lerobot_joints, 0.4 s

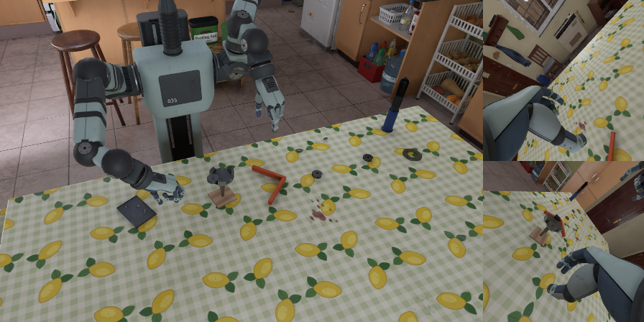R joints 129 8 -7 70 -62 -47 -47, 549 -141 155, -1 0 -100, 3 100 0, 30, tips 12 18 105, 20 61 106, 5 61 105, -8 34 56. L joints 165 7 28 90 41 -37 -5, 537 151 343, -1 0 -100, -99 -16 1, 45, tips 13 0 103, 13 -77 102, 5 -37 63, -8 -34 56. Torso joints 605. Base. Camera 1210 -169 882, -69 26 -68, 34 94 1
{"right_j1.pos": 129.4, "right_j2.pos": 7.6, "right_j3.pos": -7.3, "right_j4.pos": 69.9, "right_j5.pos": -61.6, "right_j6.pos": -46.5, "right_j7.pos": -47.5, "right_grip.pos": 38, "right_thumb_x.pos": 12.4, "right_thumb_y.pos": 17.9, "right_thumb_z.pos": 104.5, "right_index_x.pos": 20.2, "right_index_y.pos": 61.0, "right_index_z.pos": 105.7, "right_middle_x.pos": 5.4, "right_middle_y.pos": 60.5, "right_middle_z.pos": 105.5, "right_ring_x.pos": -8.3, "right_ring_y.pos": 33.8, "right_ring_z.pos": 55.8, "left_j1.pos": 165.0, "left_j2.pos": 6.8, "left_j3.pos": 28.3, "left_j4.pos": 90.3, "left_j5.pos": 40.6, "left_j6.pos": -37.3, "left_j7.pos": -5.4, "left_grip.pos": 55, "left_thumb_x.pos": 12.9, "left_thumb_y.pos": 0.3, "left_thumb_z.pos": 102.8, "left_index_x.pos": 13.0, "left_index_y.pos": -77.2, "left_index_z.pos": 102.5, "left_middle_x.pos": 4.9, "left_middle_y.pos": -36.7, "left_middle_z.pos": 62.8, "left_ring_x.pos": -8.4, "left_ring_y.pos": -34.0, "left_ring_z.pos": 55.7, "t1.pos": 605.1, "forward.pos": 0.0, "left.pos": 0.0, "turn_left.pos": 0.0}

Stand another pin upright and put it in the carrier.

{"right_j1.pos": 129.3, "right_j2.pos": 7.6, "right_j3.pos": -7.3, "right_j4.pos": 69.8, "right_j5.pos": -61.6, "right_j6.pos": -46.5, "right_j7.pos": -47.5, "right_grip.pos": 37, "right_thumb_x.pos": 12.2, "right_thumb_y.pos": 17.9, "right_thumb_z.pos": 104.5, "right_index_x.pos": 20.2, "right_index_y.pos": 61.1, "right_index_z.pos": 105.7, "right_middle_x.pos": 5.4, "right_middle_y.pos": 60.3, "right_middle_z.pos": 105.6, "right_ring_x.pos": -8.2, "right_ring_y.pos": 33.8, "right_ring_z.pos": 55.9, "left_j1.pos": 165.4, "left_j2.pos": 4.1, "left_j3.pos": 27.9, "left_j4.pos": 99.4, "left_j5.pos": 51.8, "left_j6.pos": -34.8, "left_j7.pos": 14.3, "left_grip.pos": 27, "left_thumb_x.pos": 14.2, "left_thumb_y.pos": -17.1, "left_thumb_z.pos": 90.9, "left_index_x.pos": 14.1, "left_index_y.pos": -61.6, "left_index_z.pos": 91.7, "left_middle_x.pos": 5.5, "left_middle_y.pos": -36.3, "left_middle_z.pos": 62.9, "left_ring_x.pos": -8.8, "left_ring_y.pos": -34.1, "left_ring_z.pos": 55.6, "t1.pos": 605.1, "forward.pos": -0.1, "left.pos": 0.3, "turn_left.pos": 0.0}
